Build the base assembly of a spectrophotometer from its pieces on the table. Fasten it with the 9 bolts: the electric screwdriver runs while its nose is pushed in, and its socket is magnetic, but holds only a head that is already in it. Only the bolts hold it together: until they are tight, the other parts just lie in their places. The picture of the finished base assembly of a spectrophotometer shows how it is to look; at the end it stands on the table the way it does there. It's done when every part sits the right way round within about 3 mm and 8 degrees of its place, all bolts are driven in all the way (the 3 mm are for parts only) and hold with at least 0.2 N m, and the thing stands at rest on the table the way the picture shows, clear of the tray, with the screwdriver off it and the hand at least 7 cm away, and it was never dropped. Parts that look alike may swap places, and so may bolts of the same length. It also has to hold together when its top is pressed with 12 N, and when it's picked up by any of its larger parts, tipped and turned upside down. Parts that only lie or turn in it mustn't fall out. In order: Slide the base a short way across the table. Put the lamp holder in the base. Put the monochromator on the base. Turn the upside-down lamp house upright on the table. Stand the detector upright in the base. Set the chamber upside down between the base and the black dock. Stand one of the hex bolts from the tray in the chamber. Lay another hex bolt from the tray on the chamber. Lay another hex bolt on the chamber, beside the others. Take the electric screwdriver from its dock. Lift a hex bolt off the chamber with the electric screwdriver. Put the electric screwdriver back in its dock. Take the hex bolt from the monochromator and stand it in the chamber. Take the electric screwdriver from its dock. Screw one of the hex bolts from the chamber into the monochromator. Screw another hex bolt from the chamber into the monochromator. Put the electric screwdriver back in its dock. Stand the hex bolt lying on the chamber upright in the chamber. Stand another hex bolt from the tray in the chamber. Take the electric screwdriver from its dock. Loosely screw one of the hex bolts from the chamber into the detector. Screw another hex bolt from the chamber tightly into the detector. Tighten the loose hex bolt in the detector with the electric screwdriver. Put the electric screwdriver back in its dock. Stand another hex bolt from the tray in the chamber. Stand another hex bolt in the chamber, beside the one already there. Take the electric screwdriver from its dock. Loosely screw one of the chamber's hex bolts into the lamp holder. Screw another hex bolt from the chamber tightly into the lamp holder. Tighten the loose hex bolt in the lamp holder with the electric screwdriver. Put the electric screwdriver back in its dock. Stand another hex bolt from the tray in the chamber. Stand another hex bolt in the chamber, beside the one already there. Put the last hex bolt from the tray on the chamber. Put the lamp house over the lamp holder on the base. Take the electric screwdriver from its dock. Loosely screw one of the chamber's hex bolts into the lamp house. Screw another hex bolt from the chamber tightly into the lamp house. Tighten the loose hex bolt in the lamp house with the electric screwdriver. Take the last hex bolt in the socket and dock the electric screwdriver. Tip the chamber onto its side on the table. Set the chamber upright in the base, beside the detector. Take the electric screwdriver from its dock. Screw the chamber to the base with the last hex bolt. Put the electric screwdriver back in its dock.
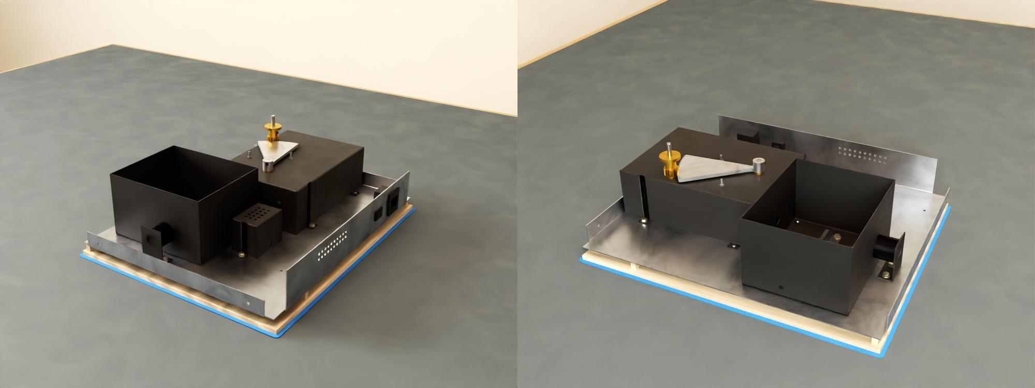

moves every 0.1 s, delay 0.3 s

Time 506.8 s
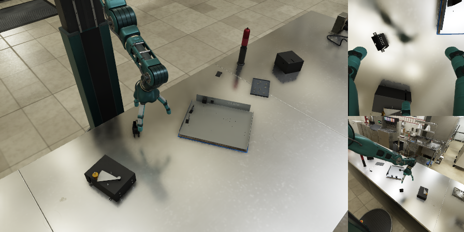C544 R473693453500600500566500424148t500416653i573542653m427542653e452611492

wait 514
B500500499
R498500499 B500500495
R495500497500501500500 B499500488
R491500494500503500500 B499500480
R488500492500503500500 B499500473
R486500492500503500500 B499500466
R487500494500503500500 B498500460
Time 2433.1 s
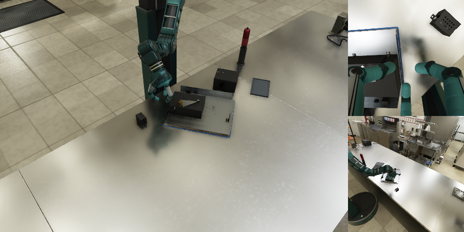C544 R482708494506600501436503577050t500466652i528516652m472516651e489674565

R468511484499503503500
R476509488499503503500
R486505493
hold
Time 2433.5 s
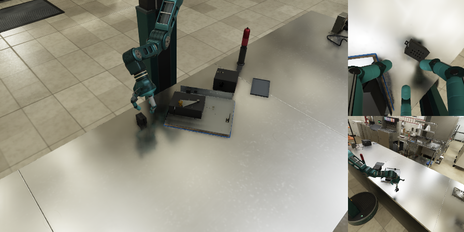C544 R465714485502600501440501580058t500463652i532519653m468518653e481665558

hold
hold
hold
hold
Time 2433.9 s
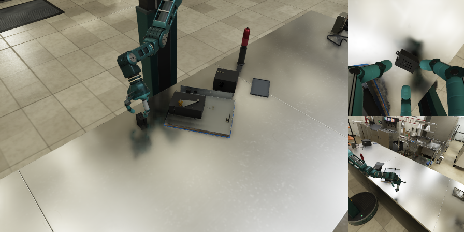C544 R461715484501600500442500581058t500463652i532519653m468518653e479663557

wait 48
R500501500
R499507498
R498515496
R497520496
R498522497
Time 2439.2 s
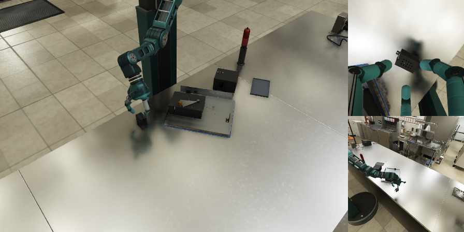C544 R461716484501600500442500581058t500463652i532519653m468518653e479663557

R500519499
R501513500
R501507500
R500503500
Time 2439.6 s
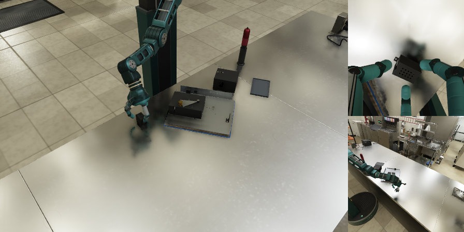C544 R460724482501600500442500581058t500463652i532519653m468518653e478660555

hold
hold
hold
Rt500502501i497498500m503498500
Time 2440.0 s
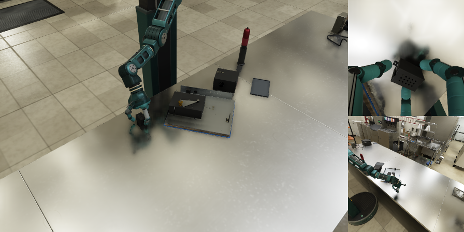C544 R460727482501600500442500581058t500463652i532519653m468518653e478660555

Rt500504501i495497500m505497500
Rt500505500
Rt500506500i495497500m505497500
Rt500506500i495497500m505497500
Rt500506500i495497500m505497500
Rt500506500i495497500m505497500
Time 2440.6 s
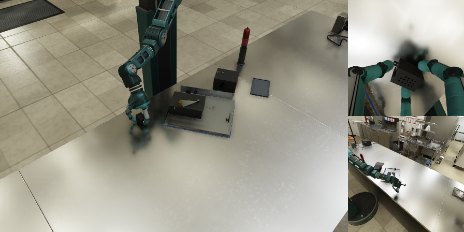C544 R460727482501600500442500581048t500467653i528516653m472516653e478660555

Rt500506500i495497500m505497500
Rt500501500i495497500m501499500
Rt500506497i492496496m508495496
R500500500t500512494i486492492m515491492
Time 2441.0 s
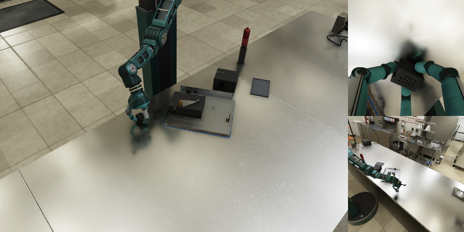C544 R460727482501600500442500581036t500473653i523513653m477513653e478660555

Rt500517493i480489489m521488489
hold
hold
Rt500514494
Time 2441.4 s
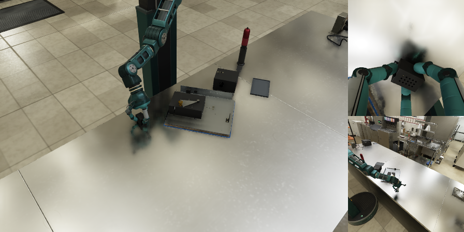C544 R460727482501600500442500581032t500476652i521512652m479512652e478660555

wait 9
Ri481490490
Ri481490490m520489490
Ri481490490m520489490
Ri481490491m520489490
Ri481490491m520489490
Ri481490491m520489490
Ri481490490m520489490
Ri481490490m520489490
Ri481490491m520489490
Ri481490491m520489490
Ri481490491m520489490
Ri481490491m520490490
Ri481490490m520490490
Ri481490490m520490490
Ri481490491m520490490
Ri481490491m520490490
Ri481491491m520490490
R500497500i480491491m520490490
R500492500i480491490
R500485500i480491490m520490489
R500479501i480491490m520490489
R511475503500497500500i480491491m520490490
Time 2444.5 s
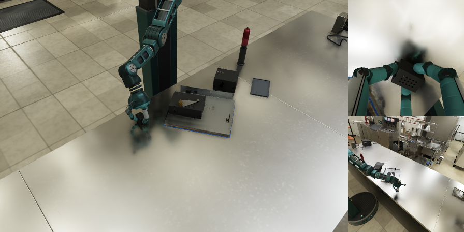C544 R460726482501600500442500581032t500476652i521512652m479512652e478660556

R525474506500494500500i480491490m520490490
R537475508501492500500i480491490m520490490
R541476510501491500500i480491490m520490490
R542477510500491500500i480491490m520490490
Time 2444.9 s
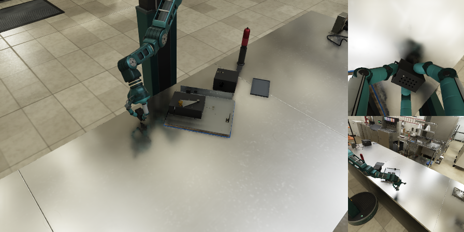C544 R463717483501600500439501580032t500476652i521512652m479512652e481664557

R542478511500491500500i480491490m520490490
R543479511500490500500i480491490m520490490
R545481510500490501500i480491490m520490490
R546484510500490500500i480491490m520490490
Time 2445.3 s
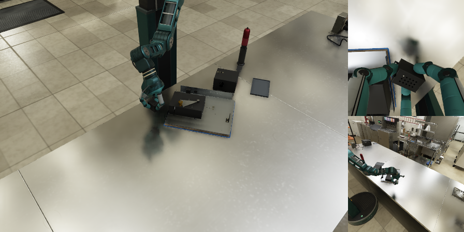C544 R481707486500600499430501571032t500476652i521512652m479512652e489669559

R547487510500490500500i480491490m520490490
R547491511500489500500i480491490m520490490
R548496512501489500500i480491490m520490490
R548501512501490500500i480491490m520491490
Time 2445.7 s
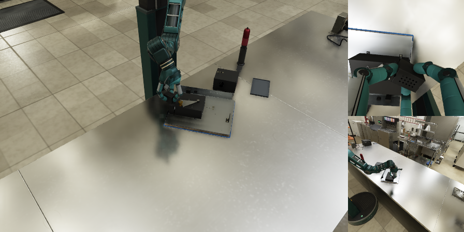C544 R500699490499600498420500560032t500476652i521512652m479512652e499672560

R548505512500490499500i480491490m520491490
R546509512500490499500i480491490m520491490
R545513512501490499500i480491490m520491490
R543515511501490499500i480491490m520491490
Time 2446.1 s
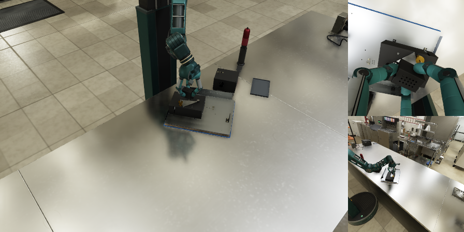C544 R521698495499600499411499546032t500476652i521512652m479512652e508674561

R539517510500491499500i480491490m520491490
R532515508500493499500i480491490m520491490
R523511506500495499500i480491490m520491490
R513506503500497499500i480491490m520491490
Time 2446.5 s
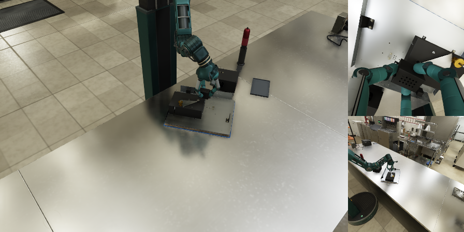C544 R540704499500600499405500533032t500476652i521512652m479512652e517676564

Ri480491490m520491490
Ri480492490m520491490
Ri480492490m520491490
Ri480492490m520491490
